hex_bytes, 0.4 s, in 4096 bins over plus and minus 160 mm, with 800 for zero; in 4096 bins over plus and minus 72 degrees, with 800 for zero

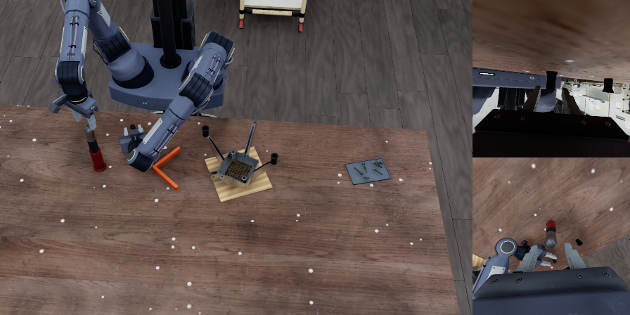R -468 1402 1164, 0 100 0, -83 0 56, 54. L -355 1616 1304, -26 37 89, -96 0 -28, 42. Base. Camera 1661, 2 81 59, 100 -2 0

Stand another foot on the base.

8008008008008008008268207FA83E8008008009E6800800800
